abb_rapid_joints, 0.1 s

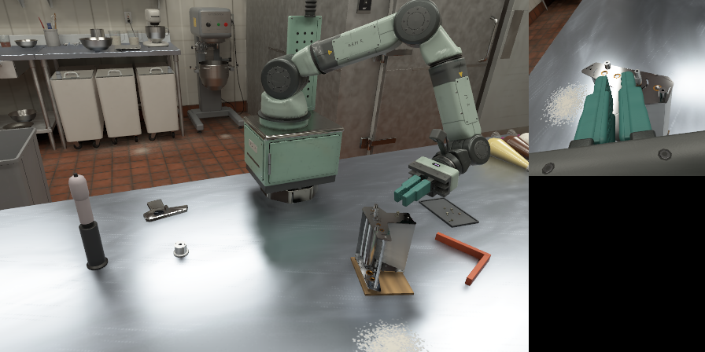R joints -46 60 -12 95 -53 78 -28, 448 64 198, 19 -94 -28, -98 -20 0, 11. Camera 975 -466 579, -84 32 -44, 35 94 1
MoveAbsJ [-45.6,59.7,-12.2,95.5,-52.8,78.3,-27.8], vmax, fine, tool0;
g_MoveTo 11.1;

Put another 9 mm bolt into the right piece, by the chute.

MoveAbsJ [-45.7,58.8,-12.3,95.9,-52.9,78.7,-28.3], vmax, fine, tool0;
